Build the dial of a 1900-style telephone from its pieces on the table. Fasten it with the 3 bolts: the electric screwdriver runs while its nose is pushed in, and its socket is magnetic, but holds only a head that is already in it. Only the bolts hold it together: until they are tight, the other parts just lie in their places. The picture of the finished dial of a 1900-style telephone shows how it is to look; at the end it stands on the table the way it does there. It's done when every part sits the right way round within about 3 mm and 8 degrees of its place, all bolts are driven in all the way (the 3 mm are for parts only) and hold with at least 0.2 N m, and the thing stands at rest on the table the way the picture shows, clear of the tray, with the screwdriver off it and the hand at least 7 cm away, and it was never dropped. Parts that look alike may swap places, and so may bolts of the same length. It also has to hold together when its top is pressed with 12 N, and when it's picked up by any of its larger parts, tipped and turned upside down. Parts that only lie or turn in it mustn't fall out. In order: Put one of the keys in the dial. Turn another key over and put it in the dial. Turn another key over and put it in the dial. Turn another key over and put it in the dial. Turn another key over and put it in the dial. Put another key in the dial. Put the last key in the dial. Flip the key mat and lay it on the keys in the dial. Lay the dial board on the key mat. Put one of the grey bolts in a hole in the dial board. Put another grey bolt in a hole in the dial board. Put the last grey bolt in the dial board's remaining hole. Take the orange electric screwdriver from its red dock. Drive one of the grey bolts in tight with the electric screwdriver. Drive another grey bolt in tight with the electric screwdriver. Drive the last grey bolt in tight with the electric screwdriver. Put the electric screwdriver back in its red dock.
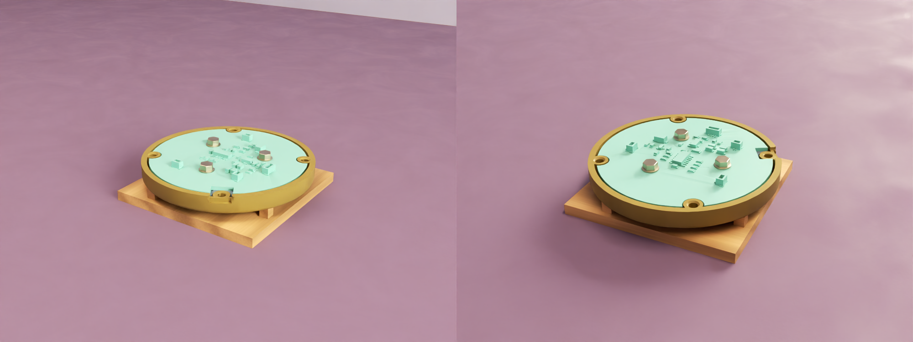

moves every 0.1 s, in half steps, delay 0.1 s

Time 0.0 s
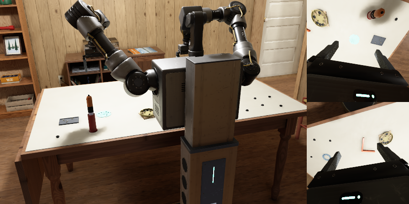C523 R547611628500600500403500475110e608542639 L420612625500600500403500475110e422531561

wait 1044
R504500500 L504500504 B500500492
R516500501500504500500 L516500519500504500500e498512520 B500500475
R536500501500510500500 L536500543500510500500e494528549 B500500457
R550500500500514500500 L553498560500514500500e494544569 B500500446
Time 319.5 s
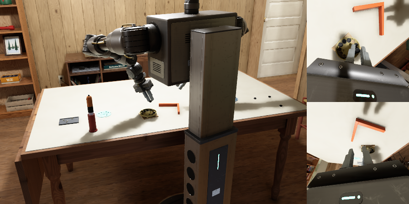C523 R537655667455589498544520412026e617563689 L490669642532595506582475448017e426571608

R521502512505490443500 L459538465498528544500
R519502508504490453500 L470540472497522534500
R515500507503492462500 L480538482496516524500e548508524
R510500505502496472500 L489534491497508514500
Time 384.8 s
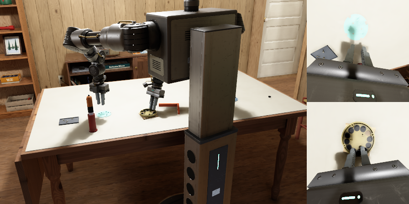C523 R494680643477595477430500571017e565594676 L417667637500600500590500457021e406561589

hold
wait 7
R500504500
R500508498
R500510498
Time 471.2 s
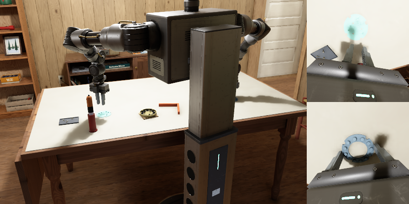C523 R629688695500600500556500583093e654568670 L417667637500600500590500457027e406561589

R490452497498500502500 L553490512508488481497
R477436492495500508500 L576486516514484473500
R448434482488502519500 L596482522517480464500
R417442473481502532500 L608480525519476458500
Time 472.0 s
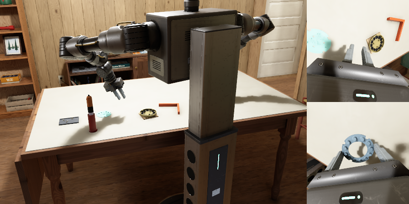C523 R605671688469594482552532579093e658562667 L452661645541588523591464478024e401569579

R378476462472502549500 L621472528512478447500
R378476462470502549500 L621472528512480447500
R381474464470502549500 L621470528510482447500
R383474464470502547500 L619468528507484445500
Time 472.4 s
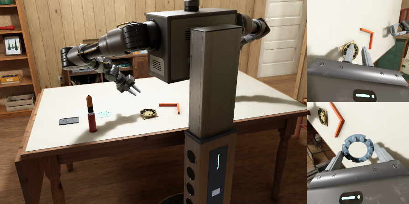C523 R581666680441574466538562569093e654567670 L476655650564568536576436486024e402581575

R383474464472502547500 L612470525506486447500e534574495
R383472464472502549500e459560509 L602472522504488452500
R385470463470504549500 L588476519504490457500
R385470463470502549500 L574482516503492464500
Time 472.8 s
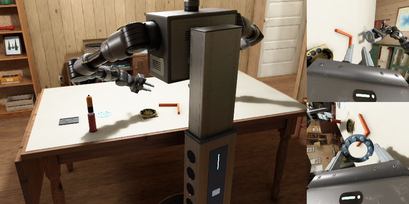C523 R558660674422544455515582555093e647577672 L497649655579542544551415490024e409595575

R387470465470502547500 L555486511502494472500
R387472465472502547500 L541490509502496480500
R395472467472502545500 L525492506503498488500
R405474470473502540500 L510498501
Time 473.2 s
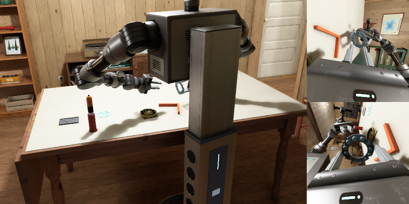C523 R535654667414508450487592537093e636593671 L508647657584527547535407490024e416604575

R418478475477502536500
R430482480482502530500
R449486486486502523500
R463490489489500517500
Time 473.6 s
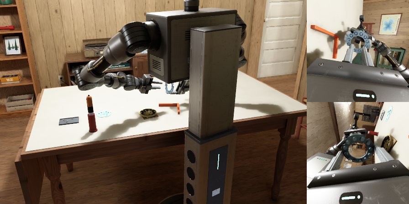C523 R520650663415481451466591524093e623610666 L508646658584526548534407490024e416606575

R477494492493500511500
hold
hold
hold
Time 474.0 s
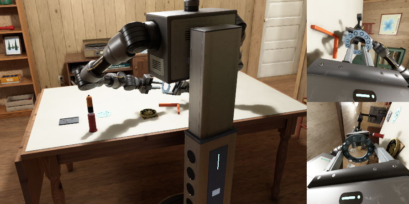C523 R516649661416473452460590520093e618616663 L508647658584526548534407490024e416606575

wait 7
L502500500
L510502505
L521506510
L531510513
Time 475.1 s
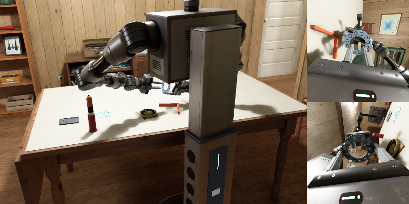C523 R516649661416474452460590520093e618615663 L509647658584526548534407490024e417606575

L531512515498498500500
L527508514
L519504510
L510502505
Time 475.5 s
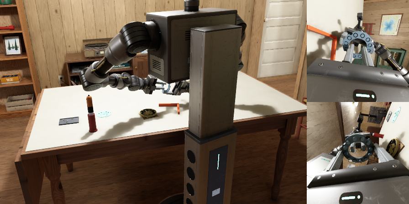C523 R516649661416474452460590520093e618615663 L515649661584526548534407491024e422608579

hold
hold
L500500500
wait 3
L500500500500500500512
hold
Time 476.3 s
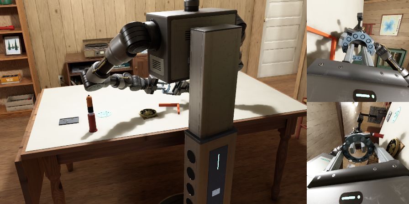C523 R516649661416474452460590520093e618615663 L516649662584526548534407491024e423609580

hold
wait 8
R500500500500500500514
R500500500500500500510
hold
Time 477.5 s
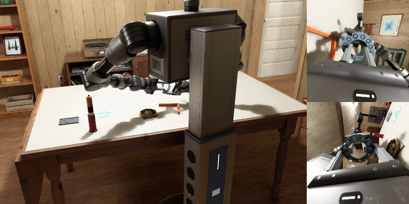C523 R516649661416474452460590520093e618615663 L516649662584526548534407491033e423609580

hold
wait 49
R506502503 L494502495498500502500
R519506510 L483504487497500506500
R536512519505500492500 L472514480490502519500
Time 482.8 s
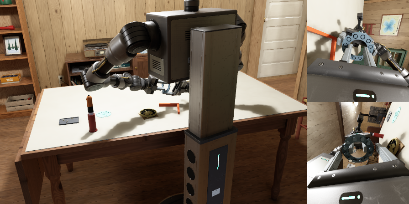C523 R516649662416474452460590520103e618615663 L516649661584527548535407491033e422609579

R548520524512500479500 L464526475483502532500
R548522524521500462500 L461538469474500546500
R537522515530500447500 L457550463469500557500e480430546
R527520508535500439500 L453554462465500561500
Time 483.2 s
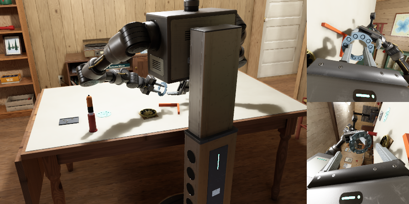C523 R524652666414488451473592527103e625608667 L510654657577547544552415501033e417601581

R522520502537500435500 L450554460463500563500
R522518502537498435500e512396545 L449552460463500563500
R524516502537498435500 L449550460463502563500
R526516504537498435500 L449548464465502561500
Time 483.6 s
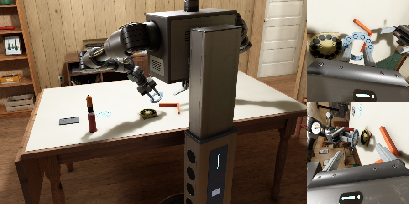C523 R529656667419537454512586549103e632587677 L500665649548583528582446518033e419588594

R526516504539498433500 L455544466469500557500
R527514506539498433500 L459540469472500549500
R527512506537500433500 L466538473475500540500
R525508508535500437500e397450539 L476536480482500530500
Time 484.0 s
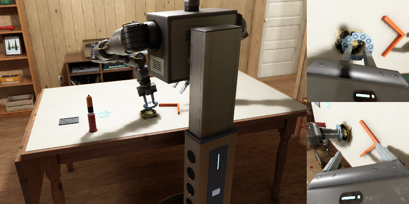C523 R535660667446578469545558568103e626573684 L491674642514599508596485525033e432581608

R523506506533500443500 L489532489491500517500
R521502506530498449500 L498522494
R516502505525500458500 L500510496
R512500503517500466500
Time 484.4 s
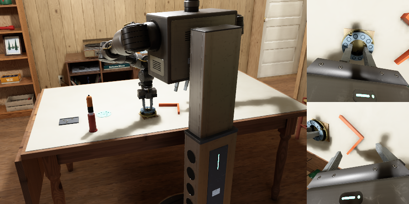C523 R540661669481598489561520577103e606565690 L487680639500600500597500525033e440583612

R510502501512500475500 L500500500
R506500501509500483500
hold
L502500500
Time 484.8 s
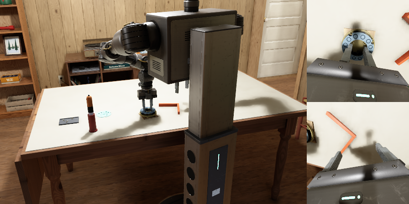C523 R542661670499600499563501578103e592562691 L487680639500600500597500525033e440583612

hold
hold
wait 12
L500504500
L500510500
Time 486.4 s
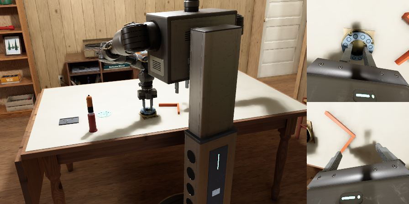C523 R542661670500600500563500578103e591562691 L488680639500600500597500525033e440584612

L500514500500500502500
L500514500
L502510500
hold
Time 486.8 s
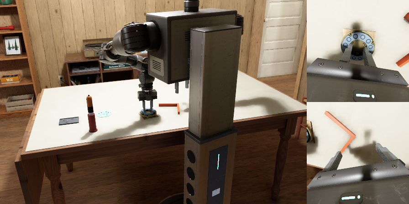C523 R542661670500600500563500578103e591562691 L487682639499600500597500526033e441585612

hold
hold
hold
hold
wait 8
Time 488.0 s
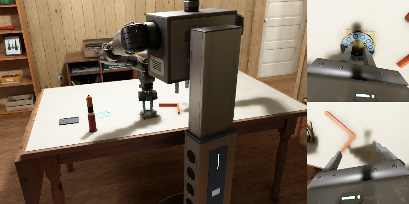C523 R542661670500600500563500578103e591562691 L488683639499600500597501525033e442585612

hold
hold
L500500498
hold
hold
L500500500
hold
L500500498
L500502498
L500502500
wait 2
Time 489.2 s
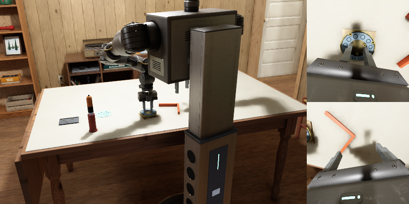C523 R542661670500600500563500578103e591562691 L488683639499600500597500525033e442586612

hold
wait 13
L500502500500500500494
hold
hold
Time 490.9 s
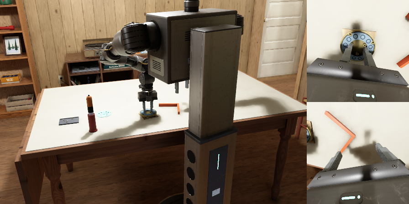C523 R542661670500600500563500578103e591562691 L488683639500600500597500525027e442586612

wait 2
L500496500
L500494500
L500494500502500500503
L500494500
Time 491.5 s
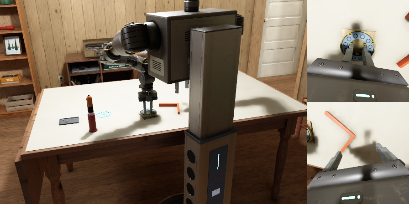C523 R542661670500600500563500578103e591562691 L488683639500600500597500525027e442585612

L500492500
L500488500500500500496
L500486500
L500486500
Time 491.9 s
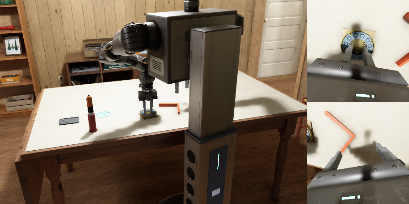C523 R542661670500600500563500578103e591562691 L488682639500600501597500525030e441585612

L500490500500500500506
hold
hold
hold
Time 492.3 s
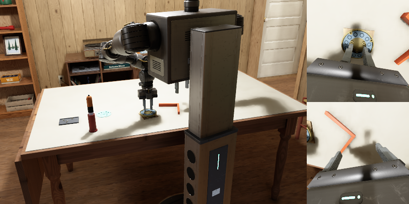C523 R542661670500600500563500578103e591562691 L488680639500600501597500525026e441583612

hold
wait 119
L500500498498508500534
L500502498498522500500
L500502500500534500500
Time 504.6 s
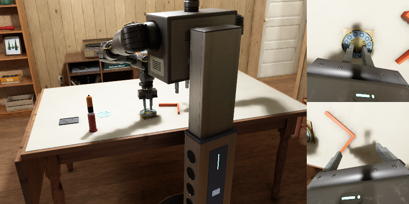C523 R542661670500600500563500578103e591562691 L488680639500600500598500522026e441583612

L500502500500540500500e505484508
L500502500500542500500
L500502500500542500500
L500502500500538500500
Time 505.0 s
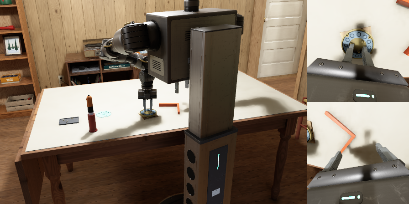C523 R542661670500600500563500578103e591562691 L488680639500600500600500495030e442581614

L500500500500532500500
L500500498500524500500
hold
L500500500
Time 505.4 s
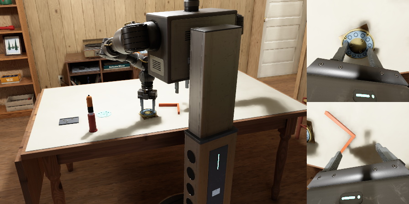C523 R542661670500600500563500578103e591562691 L488680639500600500597500474060e442579614

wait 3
L500502500
L500506500
L500510498
L500512498
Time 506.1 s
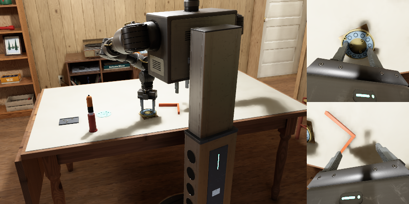C523 R542661670500600500563500578103e591562691 L488681639500600500597500474060e442580614

L500510498
L500506500
hold
hold
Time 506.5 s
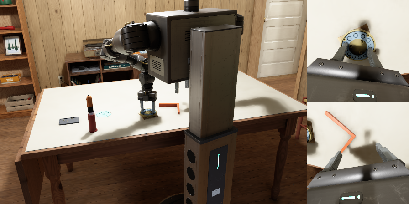C523 R542661670500600500563500578103e591562691 L488683639500600500597500474060e443581614

hold
hold
hold
hold
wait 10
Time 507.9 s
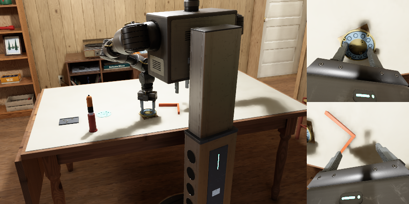C523 R542661670500600500563500578103e591562691 L488683639500600500597500474060e443581614

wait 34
L500500502
hold
hold
L498500500
hold
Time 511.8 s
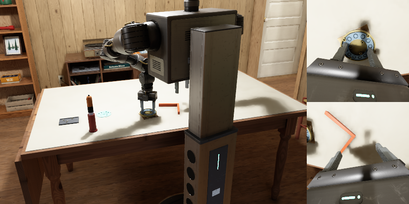C523 R542661670500600500563500578103e591562691 L488683639500600500597500474060e443581614

hold
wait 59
L500496500
L500480500
L494464500500500500512
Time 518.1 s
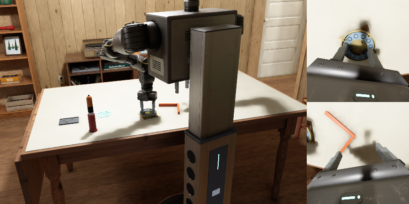C523 R542661670500600500563500578103e591562691 L487683639500600500597500474060e443581614

L480456502500496500500
L454460506498490500500
L423474510498484500500
L399488514500480498500
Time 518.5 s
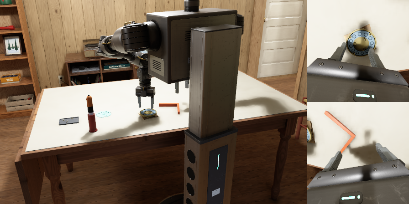C523 R543661670500600500563500578103e591562691 L482675640500600500598500478072e435574612

L389498515500478498500
L387500515500478500500
L391500515500478500500
L391500515500478500500
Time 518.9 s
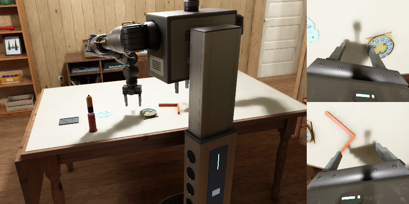C523 R542661670500600500563500578103e591562691 L463674643500600500600500491072e426573607

L391500515500478500500
L389500515500478502500
L389500513500478502500
L395502513500480500500
